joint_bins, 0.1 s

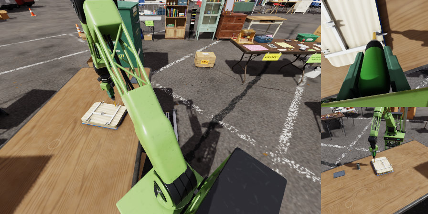R joints 8 38 108 1 34 -43, 813 -107 168, 0 0 -100, 56 -83 0, 33. Torso joints 626. Base. Camera -2 138 790, 51 -49 -71, -70 -72 0

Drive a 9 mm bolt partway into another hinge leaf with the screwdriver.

128 128 128 128 128 128 1 128 128 128 128
